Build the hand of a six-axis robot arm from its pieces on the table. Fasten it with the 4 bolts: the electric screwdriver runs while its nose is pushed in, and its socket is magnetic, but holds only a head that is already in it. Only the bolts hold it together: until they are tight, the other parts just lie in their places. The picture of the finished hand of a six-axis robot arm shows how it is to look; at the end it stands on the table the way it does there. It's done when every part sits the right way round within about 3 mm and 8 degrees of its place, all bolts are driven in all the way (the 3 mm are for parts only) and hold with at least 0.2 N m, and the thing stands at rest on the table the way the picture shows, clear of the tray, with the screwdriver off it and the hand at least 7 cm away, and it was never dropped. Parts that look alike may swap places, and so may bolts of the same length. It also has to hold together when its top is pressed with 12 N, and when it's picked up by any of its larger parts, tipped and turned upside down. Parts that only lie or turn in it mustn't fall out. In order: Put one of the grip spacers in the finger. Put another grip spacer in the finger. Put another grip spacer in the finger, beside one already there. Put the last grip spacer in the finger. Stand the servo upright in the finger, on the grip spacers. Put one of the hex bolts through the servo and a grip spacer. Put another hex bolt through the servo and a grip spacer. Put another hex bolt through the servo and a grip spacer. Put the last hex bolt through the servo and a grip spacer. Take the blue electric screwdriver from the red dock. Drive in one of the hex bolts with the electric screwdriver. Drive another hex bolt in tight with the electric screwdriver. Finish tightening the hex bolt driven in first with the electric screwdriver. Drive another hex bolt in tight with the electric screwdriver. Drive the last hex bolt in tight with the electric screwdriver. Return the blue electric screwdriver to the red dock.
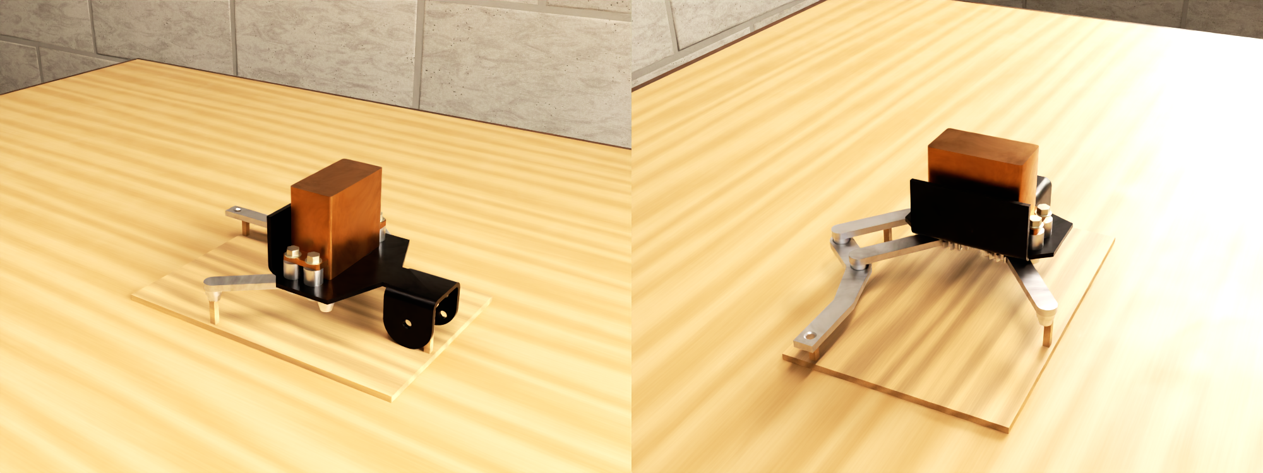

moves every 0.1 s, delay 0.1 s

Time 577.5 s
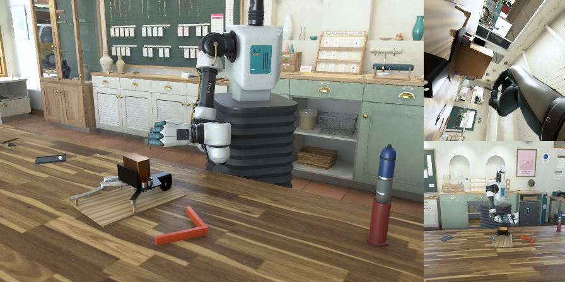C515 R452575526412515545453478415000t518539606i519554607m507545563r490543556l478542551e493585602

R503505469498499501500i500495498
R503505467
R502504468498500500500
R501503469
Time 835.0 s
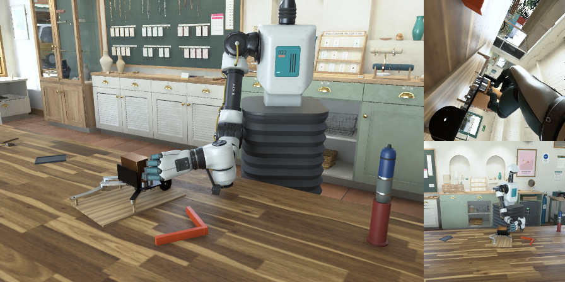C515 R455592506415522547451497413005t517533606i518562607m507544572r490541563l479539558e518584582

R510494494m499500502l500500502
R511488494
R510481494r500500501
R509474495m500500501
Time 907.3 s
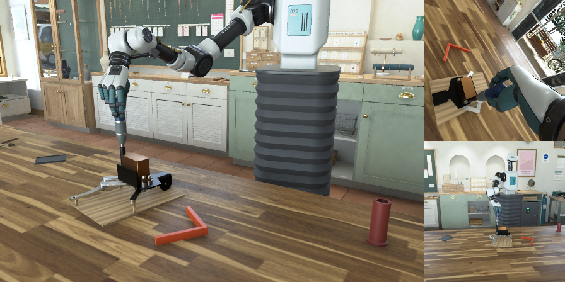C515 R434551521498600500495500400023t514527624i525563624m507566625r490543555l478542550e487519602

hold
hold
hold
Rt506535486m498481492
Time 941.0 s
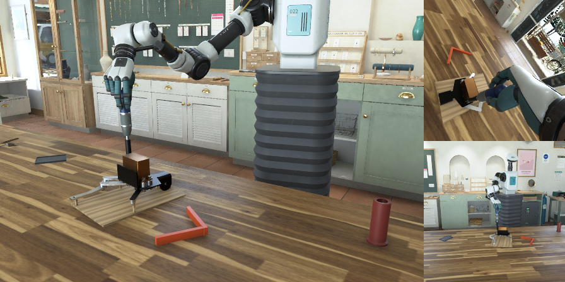C515 R438546525498600499495498400022t516527625i524562624m505566625r490543555l478542550e486522608

R503501500
R502501501t501530489
R502501501
R501501501
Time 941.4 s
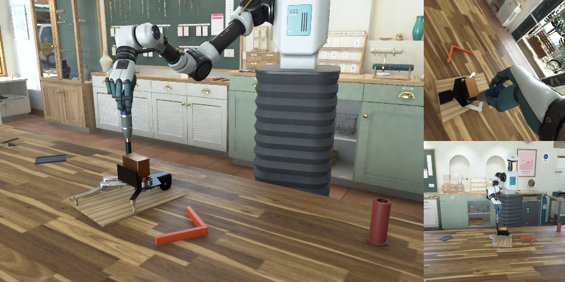C515 R438548524497600499495499400022t516527625i524562624m505566625r490543555l478542550e487523608

R501502501
R501503501
R501503501
hold
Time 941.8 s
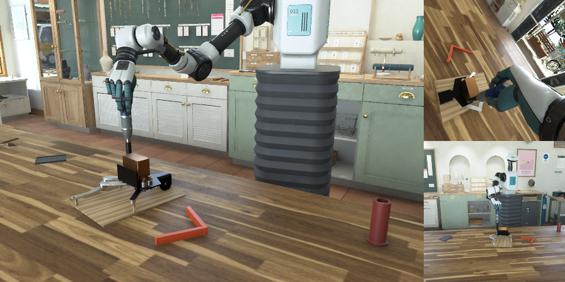C515 R438548524497600499495499400022t515527624i524562624m505566625r490543555l478542550e487523608

hold
hold
hold
hold
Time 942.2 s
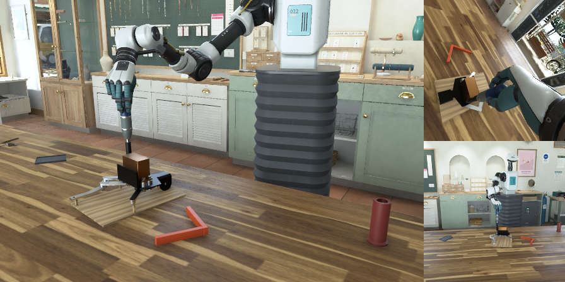C515 R438549525497600499495499400022t515527624i524562624m505566625r490543555l478542550e487523608

hold
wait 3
Rt502532487i497489496m500482492
R502499501t503534486i497488496m500481491
R502501501t503535486i497487496
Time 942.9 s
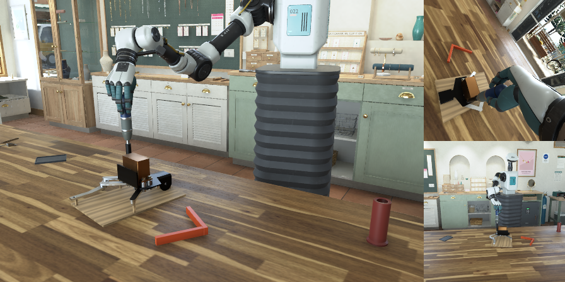C515 R438549524497600499495499400022t515527624i523562624m505566625r490543555l478542550e487523608

R501502501
hold
R501502501
hold
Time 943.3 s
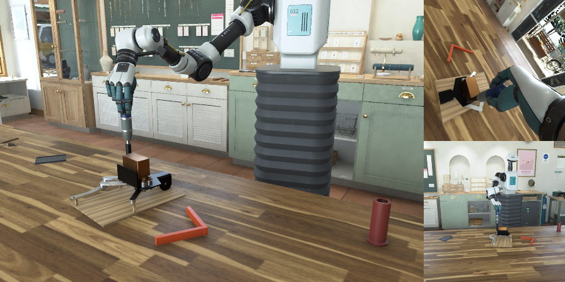C515 R438549524497600499495499400022t515527624i523562625m506566625r490543555l478542550e487523608

R501503501
R502503501
R502503501
R501503501
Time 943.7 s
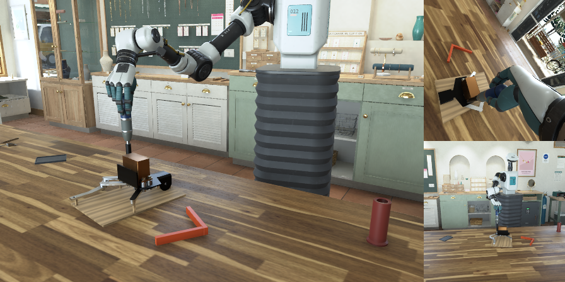C515 R438550524497600499495499400022t515527624i523562625m506566625r490543555l478542550e487523609

hold
R501504501
Rt502535485
hold
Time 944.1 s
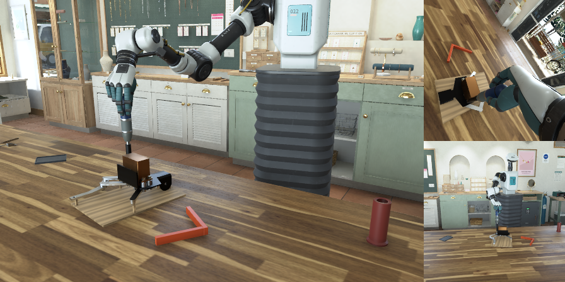C515 R438550524497600499495499400022t515527624i523562625m506566625r490543555l478542550e487523609

R502503501
R502504501
hold
R501504501t502534486
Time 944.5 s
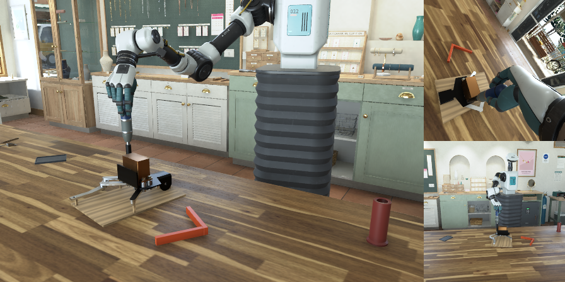C515 R438551524497600499495499400022t515527624i523562625m506566625r490543555l478542550e487523609

R501504501
R501504500
hold
R501504501
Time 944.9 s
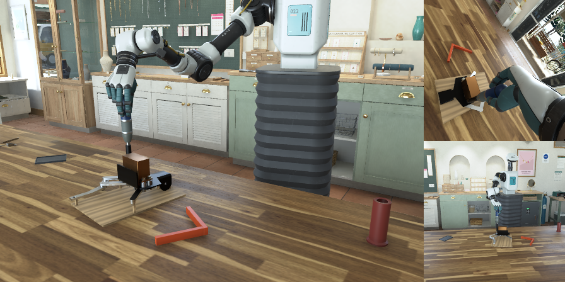C515 R438551524497600499495499400022t515527624i523562625m506566625r490543555l478542550e487523608

hold
hold
hold
Rt501534486
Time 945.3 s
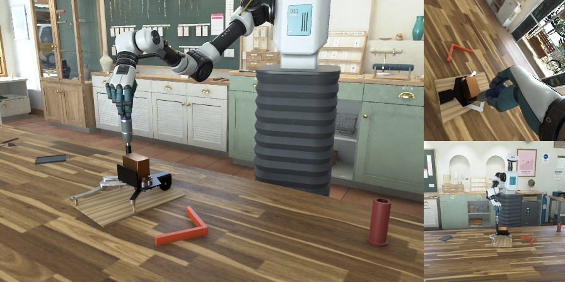C515 R438551524497600499495499400022t515527624i523562625m506566625r490543555l478542550e487523608

hold
hold
Ri498488496m500482492
Rt510537486i499492497
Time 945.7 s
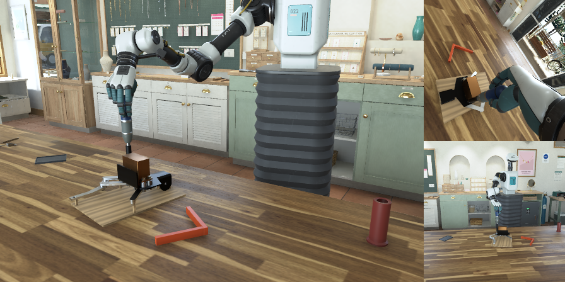C515 R439551524498600499496499400022t508526624i523559624m507566624r490544555l478542550e487523608

Rt511537485
hold
Ri498490496
Ri497489496
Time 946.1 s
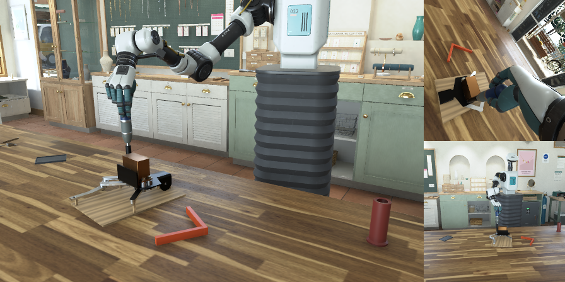C515 R438551524497600499495499400022t513527624i524561625m508567625r490543555l478542550e487523608

Rt507535486
hold
hold
hold
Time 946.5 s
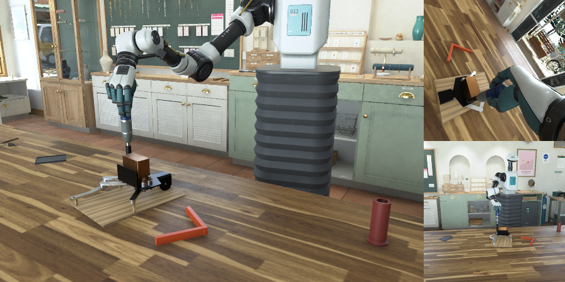C515 R438551524497600499495498400023t513527624i523562625m508567625r490543555l478542550e487524609

Rm498481492
hold
Rt507536486
hold
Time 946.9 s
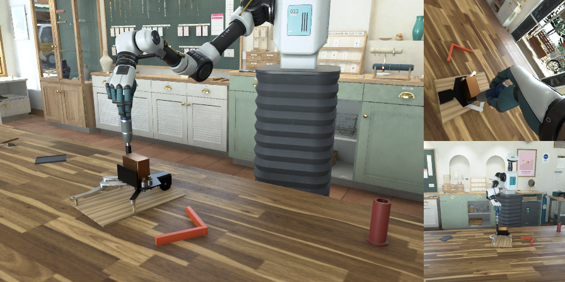C515 R438551524497600499495498400023t514527624i523562625m508567625r490543555l478542550e487524609

hold
Ri498487495
hold
Rt506535485
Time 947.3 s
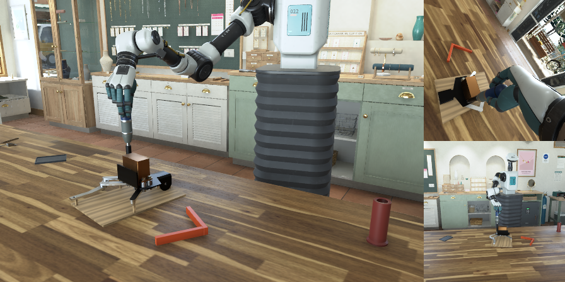C515 R438551524497600499495499400023t515527624i523562625m507567625r490543555l478542550e487524609

hold
hold
hold
hold
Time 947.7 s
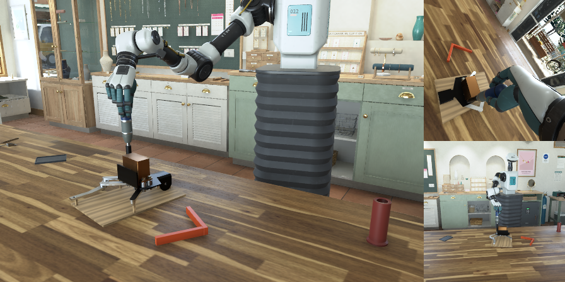C515 R438551524497600499495499400023t516527624i523563625m507567625r490543555l478542550e487524609

hold
hold
hold
hold
hold
Rt504535486
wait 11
Rt503535486
hold
hold
hold
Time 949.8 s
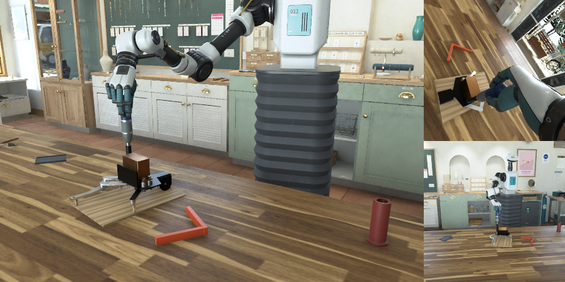C515 R438551524497600499495499400023t516527624i523563625m507567625r490543555l478542550e487524609

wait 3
Ri499487496
hold
Ri498487496
hold
hold
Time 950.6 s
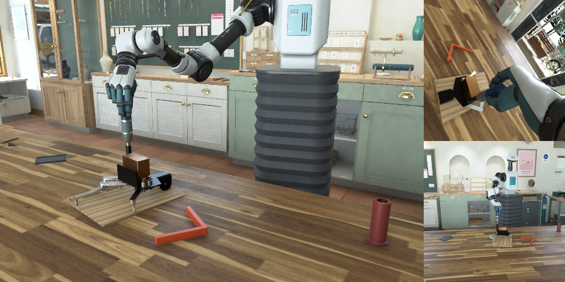C515 R438551524497600499495499400022t516527624i524563625m507567625r490543555l478542550e487524609

hold
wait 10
R502499501t503533487i498488496m498481492
R502493501t503532487
R501488501t503532488i498489497
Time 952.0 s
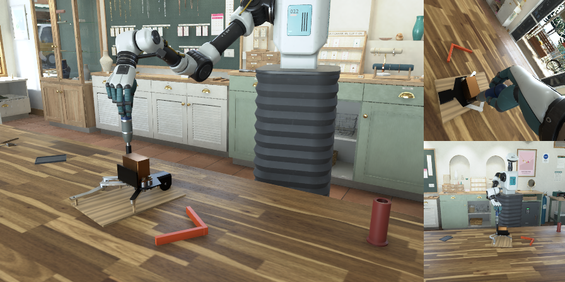C515 R438550524497600499495499400023t516527624i524563625m506567625r490543555l478542550e487523609

R501484500t503531488m499482492
R500476501
R499472503i498489496
R498466504t502530489m499482493
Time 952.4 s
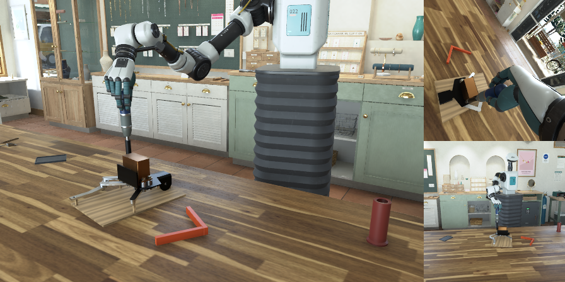C515 R438543525497600499495499400023t516527624i524563625m506567625r490543555l478542550e485521608

R500458504
R504460500500503500500
R509471493500507500500m500483492
R515483485500512499500t501529489
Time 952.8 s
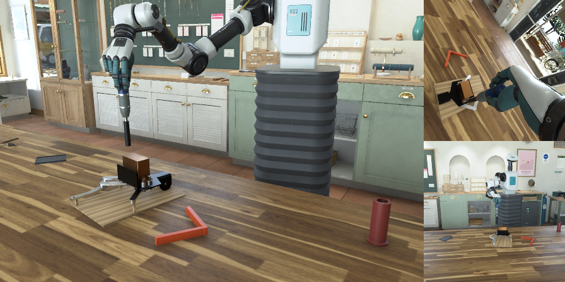C515 R438529524497600499490499400022t517528624i524563625m505567625r490543555l478542550e484517604

R520493479500515500500
R523499475500518500500
R524501474500519500500
R524501474500519501500
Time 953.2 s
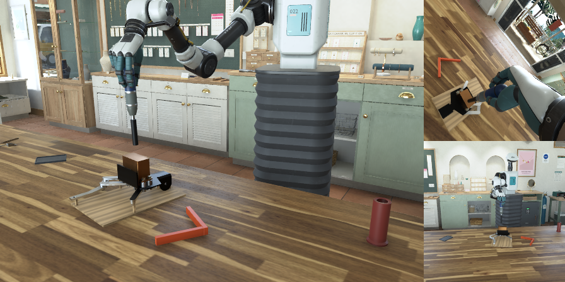C515 R447529514498600500466499406022t516528624i524563625m505566625r490543555l478542550e495520593

R522500475500518501500t500529489
R522500475500518501500
R521501476500519500500
R520501477500518500500
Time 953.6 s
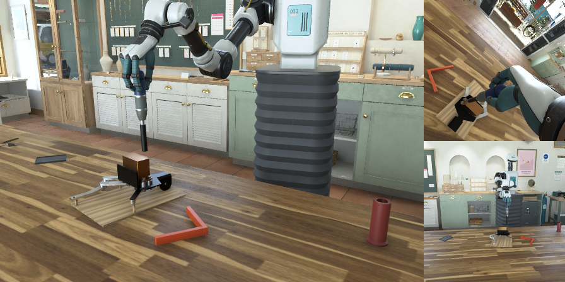C515 R455530503498600500442499418022t516528624i524563625m505567625r490543555l478542550e509519582

R519500480500516501500
R517499483500513501500
R513499488500510501500t500529489
R508498493500506501500
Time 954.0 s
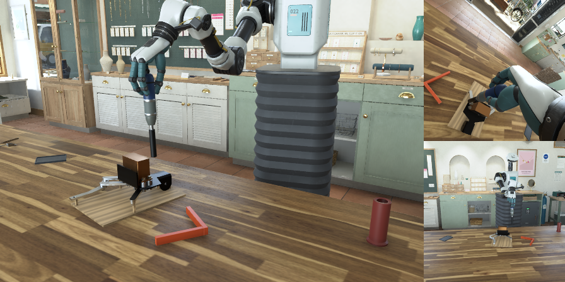C515 R462531496497600501427499431022t516528624i524563625m505567625r490543555l478542550e517516575

hold
hold
Rt500529489
hold
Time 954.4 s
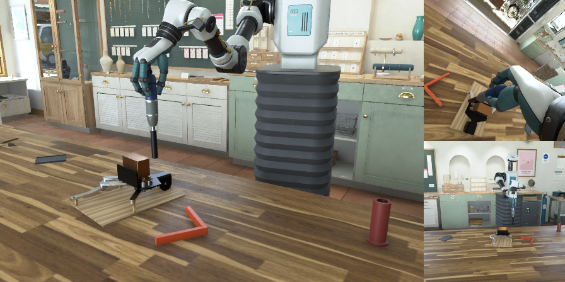C515 R462531495497600501426498433022t516528624i524563625m505567625r490543555l478542550e518515575

hold
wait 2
Rt500529489
B500500505
B500501515
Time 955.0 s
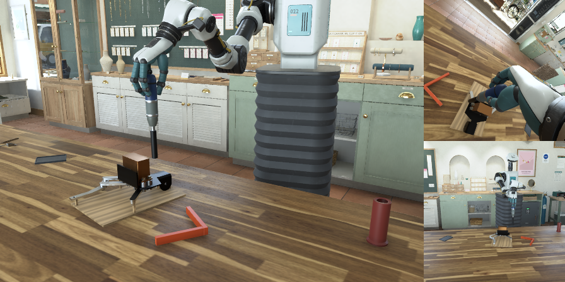C515 R462531495497600501426499433022t515528624i524563625m505567625r490543555l478542550e518515574

B499502527
B499502539
B499503550
B499503559
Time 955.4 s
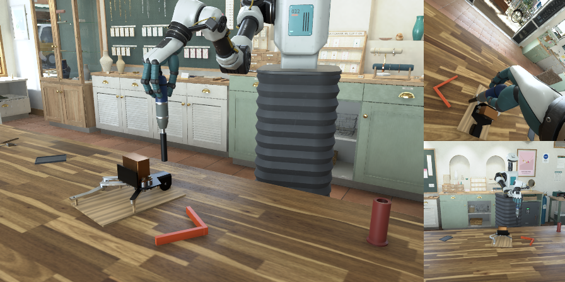C515 R476531484497600501432499426022t515528624i524563625m505567625r490543555l478542550e526515567

B499504566
B499504573
Rt500528489 B499504576
B498504580
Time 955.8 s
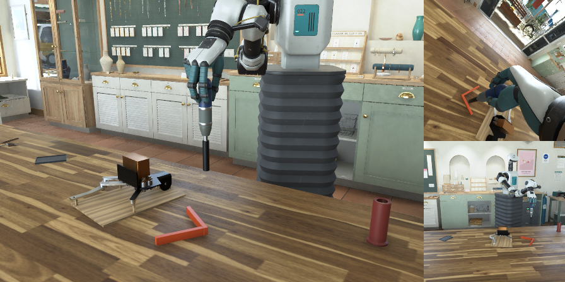C515 R508531465496600500448499414022t515528624i524563625m505567625r490543555l478542550e542515556

B498505580
B498505579
B499504577
B499504571
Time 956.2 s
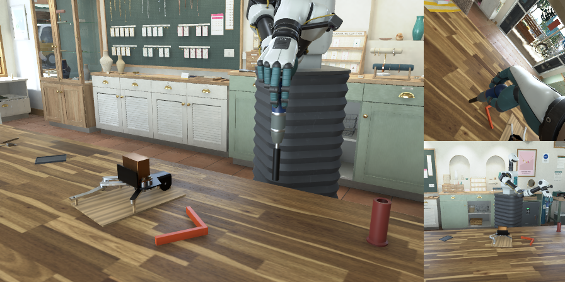C515 R551531451496600500470499405022t515528624i524562625m505567625r490543555l478542550e562515547

B499504565
B499503556
B499502546
B499502535
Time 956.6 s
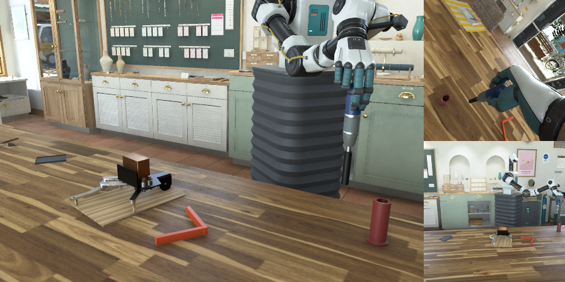C515 R585531447496600499487499401022t515528624i524562625m505567625r490543555l478542550e577515544

B499502524
B500501512
Rm501482492
hold
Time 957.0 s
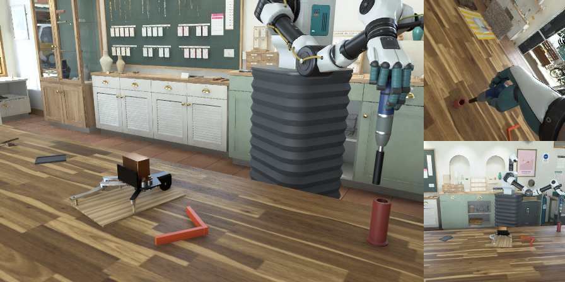C515 R597531448497600499493498400022t514528624i524562625m505567625r490543555l478542550e582515544

hold
Rm499483492
Rt502529489i498491497
hold
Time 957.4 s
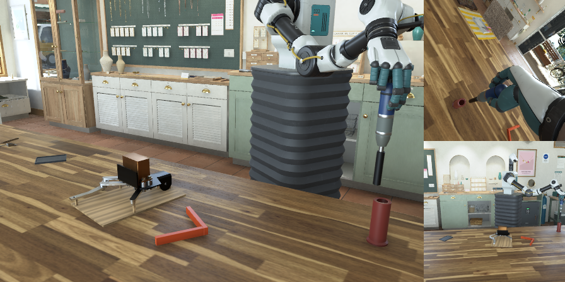C515 R596531448497600499493499400022t513527624i524562625m508567625r490543555l478542550e582515544

Rt503529489
hold
Rt504529489
hold
hold
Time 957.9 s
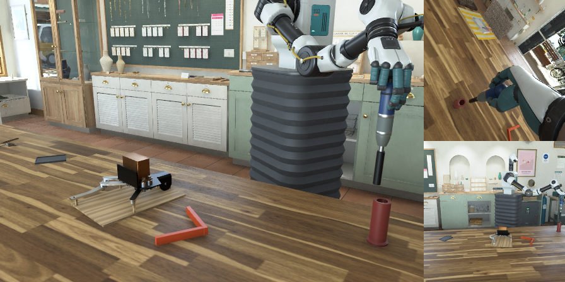C515 R596531448497600499493499400022t513527624i524562625m507567625r490543555l478542550e582515544

hold
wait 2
Rt504530489
Rm498482492
hold
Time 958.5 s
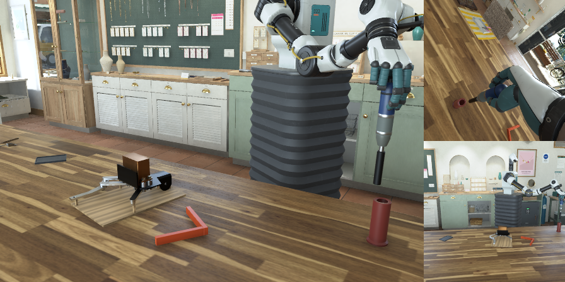C515 R596531448497600499493499400022t514527624i524562625m507567625r490543555l478542550e582515544

hold
hold
hold
hold
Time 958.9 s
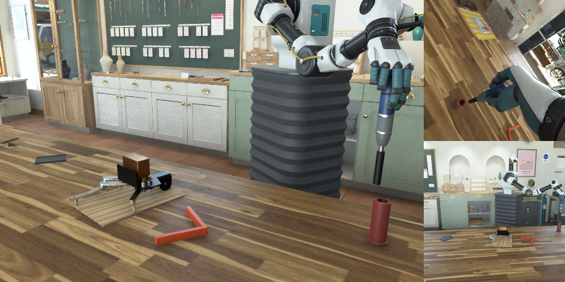C515 R596531448497600499493499400022t515527624i524562625m506567625r490543555l478542550e582515544

Rt503529489
hold
hold
hold
hold
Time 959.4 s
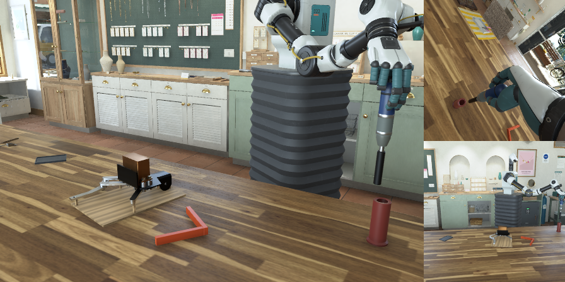C515 R596531448497600499493499400022t515527624i524563625m506567625r490543555l478542550e582515544

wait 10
Ri498490497
hold
hold
R503499503
R506504506
R510509508499499499500
R511512509
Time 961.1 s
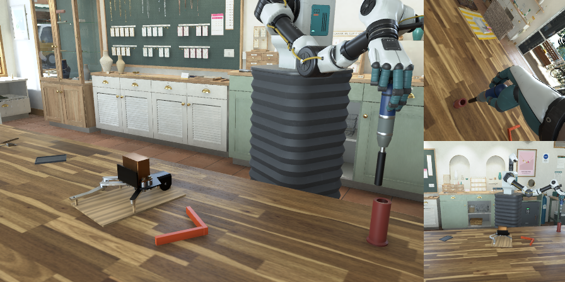C515 R598533449497600499493498400022t515527624i523563625m506567625r490543555l478542550e582517545

R510511508
R507510506t502529489
R504509503
R502508501
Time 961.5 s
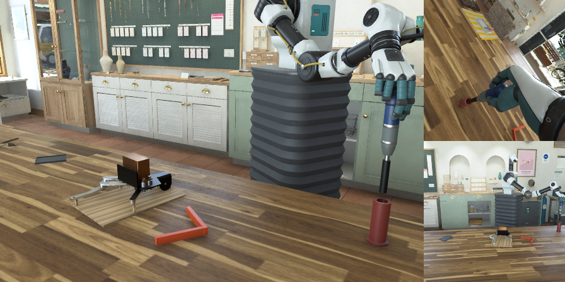C515 R601539451498600498494498400022t515527624i523563625m506567625r490543555l478542550e583520548

R501506501499500499500
hold
hold
hold
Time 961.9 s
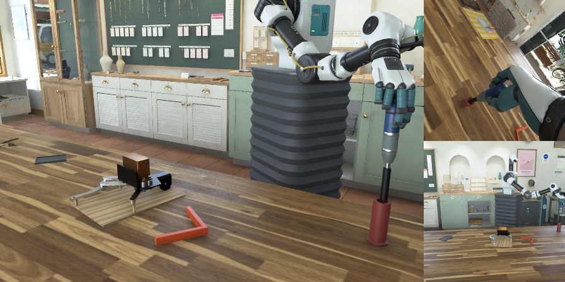C515 R602542451499600497494497400022t515527624i523563625m506567625r490543555l478542550e583521549

hold
Rt501529490
hold
hold
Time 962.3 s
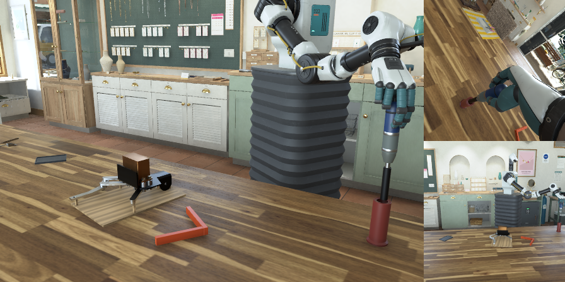C515 R602542451499600497494497400022t515528624i523563625m506567625r490543555l478542550e583521549

hold
hold
hold
Rt502529489
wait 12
R501499502
R501502502
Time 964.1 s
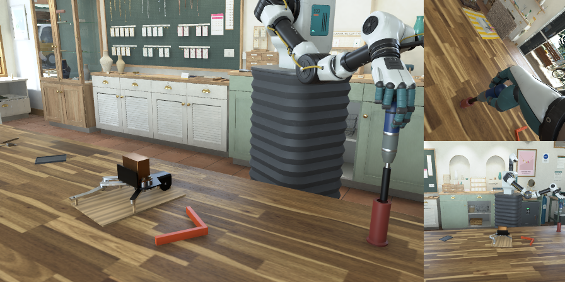C515 R602542451499600497494497400022t515528624i523562625m506567625r490543555l478542550e583521549

R501503502
R501502501i498489496
R500501501
R500502501
